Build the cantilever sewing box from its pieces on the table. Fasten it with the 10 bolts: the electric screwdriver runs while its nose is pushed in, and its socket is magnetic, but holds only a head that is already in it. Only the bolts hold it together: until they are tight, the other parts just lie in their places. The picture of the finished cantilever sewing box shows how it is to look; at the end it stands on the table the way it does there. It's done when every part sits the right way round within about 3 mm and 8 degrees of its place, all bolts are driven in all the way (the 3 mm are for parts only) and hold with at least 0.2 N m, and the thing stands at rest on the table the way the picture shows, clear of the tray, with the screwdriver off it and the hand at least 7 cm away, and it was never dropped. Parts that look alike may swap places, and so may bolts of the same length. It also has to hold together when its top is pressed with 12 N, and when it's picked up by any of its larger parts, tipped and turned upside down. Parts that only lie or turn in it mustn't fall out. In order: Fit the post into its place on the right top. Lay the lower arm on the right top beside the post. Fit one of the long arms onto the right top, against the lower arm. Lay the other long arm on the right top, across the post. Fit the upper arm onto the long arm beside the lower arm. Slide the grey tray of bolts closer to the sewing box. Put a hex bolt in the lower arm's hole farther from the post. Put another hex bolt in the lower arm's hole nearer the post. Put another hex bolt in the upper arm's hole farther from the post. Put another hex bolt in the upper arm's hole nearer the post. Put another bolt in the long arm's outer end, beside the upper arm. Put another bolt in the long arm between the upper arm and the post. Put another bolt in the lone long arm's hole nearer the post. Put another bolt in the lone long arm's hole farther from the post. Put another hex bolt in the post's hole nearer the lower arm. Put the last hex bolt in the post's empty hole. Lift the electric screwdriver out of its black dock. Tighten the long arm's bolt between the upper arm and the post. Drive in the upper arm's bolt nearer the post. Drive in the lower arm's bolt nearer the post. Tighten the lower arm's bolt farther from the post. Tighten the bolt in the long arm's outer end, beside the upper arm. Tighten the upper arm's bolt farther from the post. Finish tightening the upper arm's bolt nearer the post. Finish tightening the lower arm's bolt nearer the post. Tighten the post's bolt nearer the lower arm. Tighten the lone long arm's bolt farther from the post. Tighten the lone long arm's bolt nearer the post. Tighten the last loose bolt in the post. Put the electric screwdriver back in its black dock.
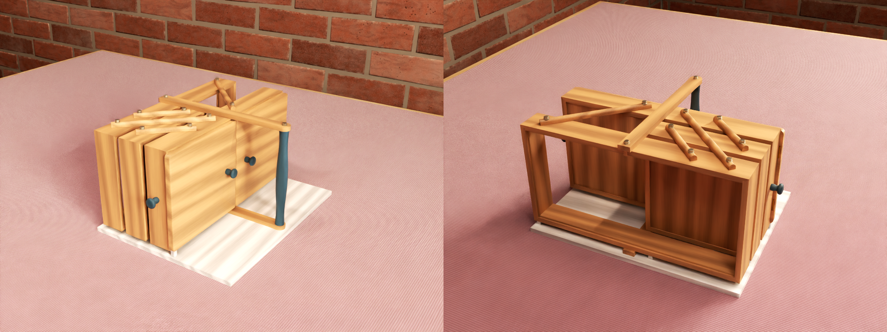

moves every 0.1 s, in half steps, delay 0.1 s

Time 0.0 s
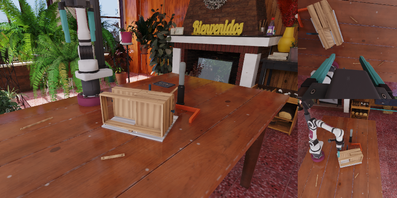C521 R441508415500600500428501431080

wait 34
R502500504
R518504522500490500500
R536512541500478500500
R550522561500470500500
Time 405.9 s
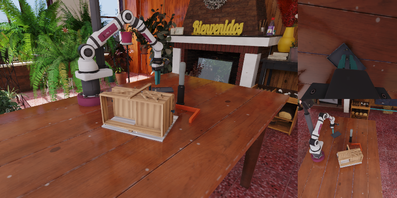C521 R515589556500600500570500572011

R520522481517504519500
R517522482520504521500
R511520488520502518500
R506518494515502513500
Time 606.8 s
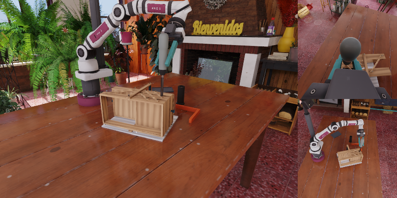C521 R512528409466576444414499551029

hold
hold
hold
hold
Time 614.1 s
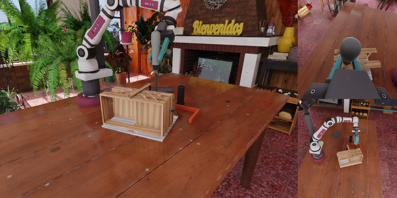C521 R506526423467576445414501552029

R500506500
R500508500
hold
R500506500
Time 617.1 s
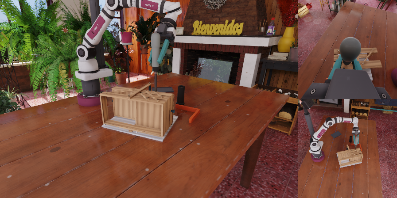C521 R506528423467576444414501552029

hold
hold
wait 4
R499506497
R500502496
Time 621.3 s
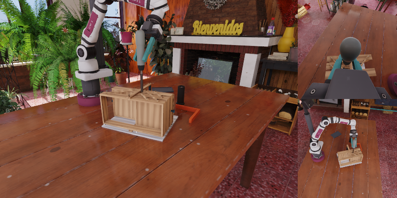C521 R492526417467577445414501552029

R500502500
hold
hold
hold
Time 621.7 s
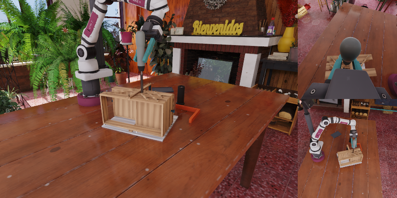C521 R492526417467577445414501552029

hold
hold
R500504500
R500508500
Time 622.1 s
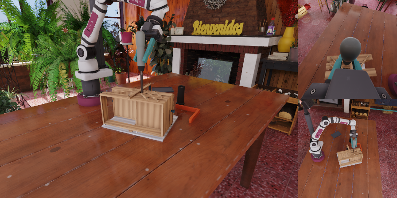C521 R492526417467577445414501552029

hold
hold
R499506502
hold
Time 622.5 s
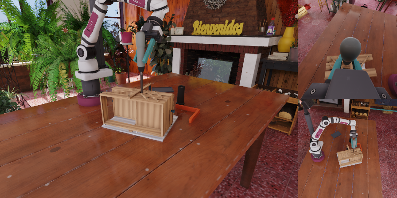C521 R492527417467576444414500552029

hold
R500506500
hold
hold
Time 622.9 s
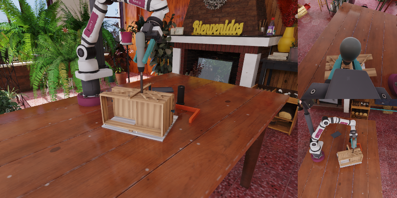C521 R492527418467577445414500552029

hold
R500504500
hold
R500506500
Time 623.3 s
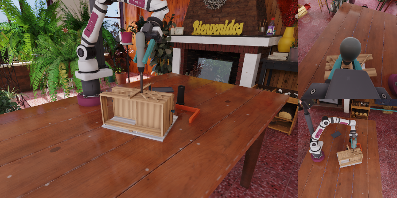C521 R492527418467577445414500552029

hold
hold
hold
R500506500
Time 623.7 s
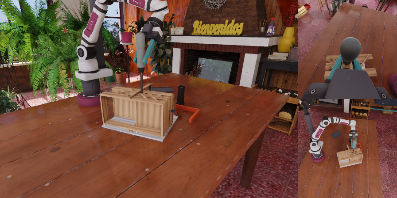C521 R492527418467576445414500552029

hold
hold
R500506500
R498508499501502498500
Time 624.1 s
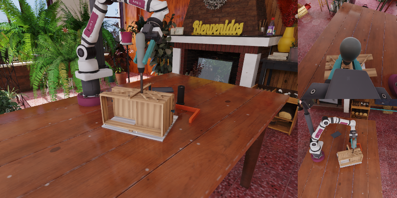C521 R492528418467576444414500551029

hold
hold
hold
hold
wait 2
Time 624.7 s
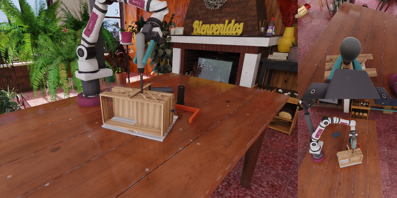C521 R492528418467577445414501551029

R500508500
hold
hold
hold
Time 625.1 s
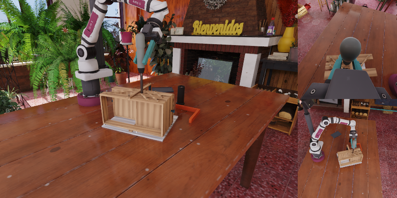C521 R492528418467576444414501551029

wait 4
R501506498
hold
R499498497
R499470497
R496452495
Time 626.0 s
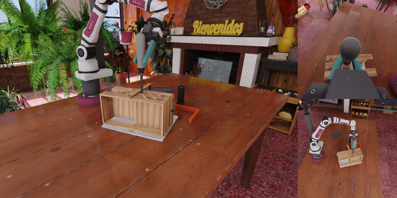C521 R492527417467577445414500551029

R481460485
R465482473
R454496464
R454498464
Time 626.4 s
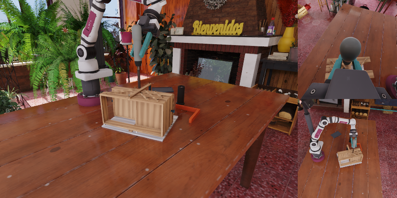C521 R487521413468577445414501551029

R463498472
R476496482
hold
hold
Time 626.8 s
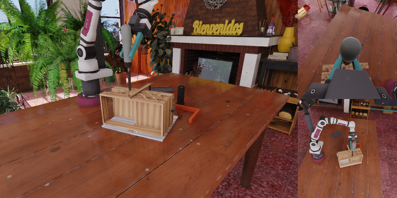C521 R480521408468577445414501551029

hold
R500500500
hold
hold
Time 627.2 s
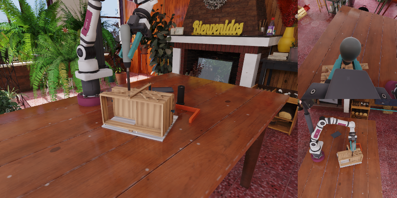C521 R480521408468577445414501551029

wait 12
R500500500
R499510497
R499518497
R500516500
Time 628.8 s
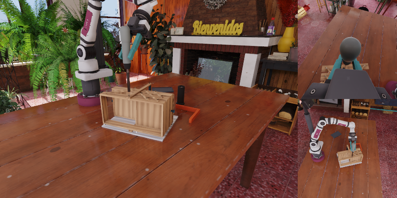C521 R480523408468577445414501551029

R500510500
R500508500
R500506500
hold
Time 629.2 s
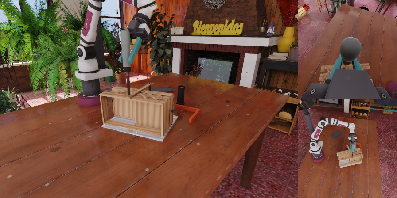C521 R480525407468577445414501551029

R500502500
hold
hold
hold
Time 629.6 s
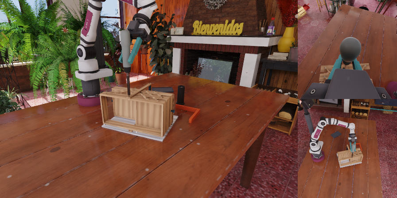C521 R480525408467577445414500551029

hold
hold
R500504500
R500508500
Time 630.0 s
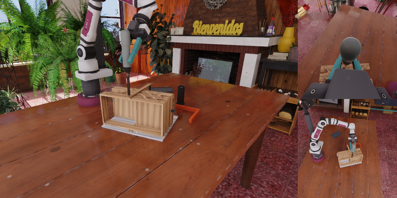C521 R480525408467577445414500551029

hold
hold
hold
hold
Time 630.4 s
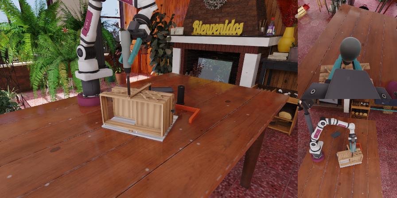C521 R480526408468577445414501551029

hold
R501504498
hold
R500506500
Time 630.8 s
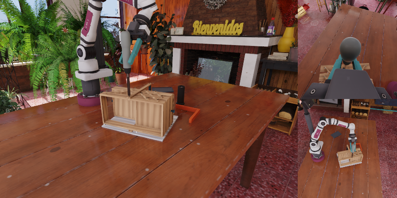C521 R480526408467577445414500551029

hold
hold
hold
R501506498
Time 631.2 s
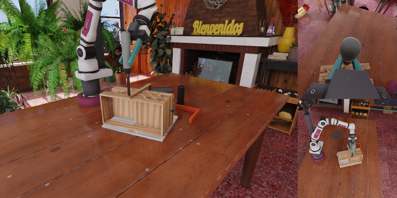C521 R480526408467577445414500551029

hold
hold
hold
hold
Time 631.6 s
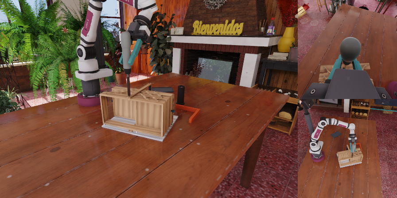C521 R480527408467577445414500551029

hold
hold
hold
hold
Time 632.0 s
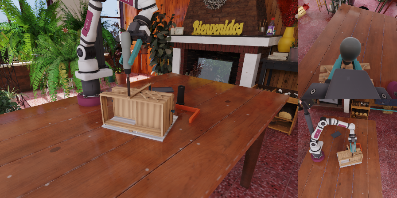C521 R480527408467577445414500551029

hold
R500504500
R500506500
hold
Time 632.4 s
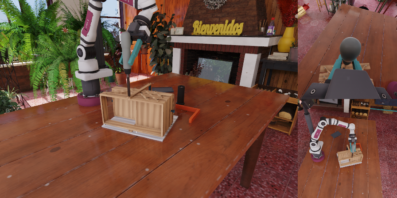C521 R480527408467577445414500551029

hold
R498504499
R498506499
hold
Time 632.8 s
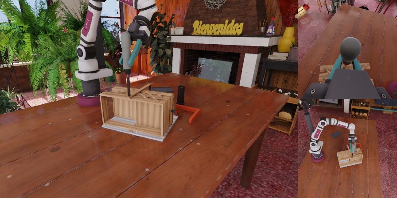C521 R480527408468577445414501551029

hold
hold
R500506500
hold
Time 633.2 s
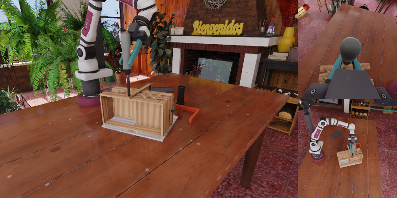C521 R480527408468577445414501551029

hold
R498506499
hold
R498506499
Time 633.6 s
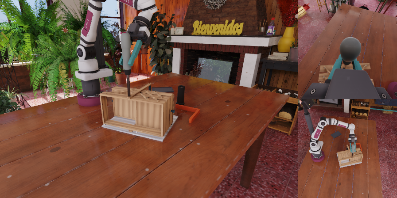C521 R480527408468577445414501551029

hold
R500506500
hold
hold
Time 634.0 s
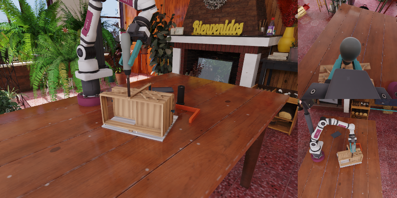C521 R480527408467577445414501551029

R498508499
hold
hold
hold
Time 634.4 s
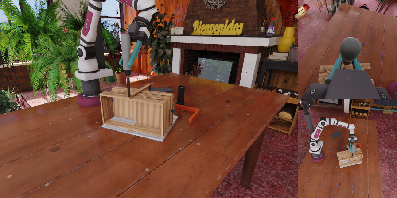C521 R480528408468577445414501551029

hold
hold
hold
R498508499
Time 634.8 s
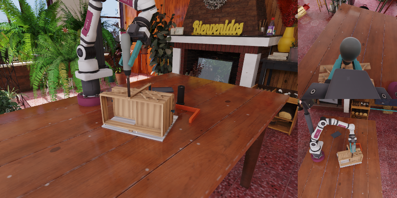C521 R480528408468577445414501551029

R498508499
hold
hold
hold
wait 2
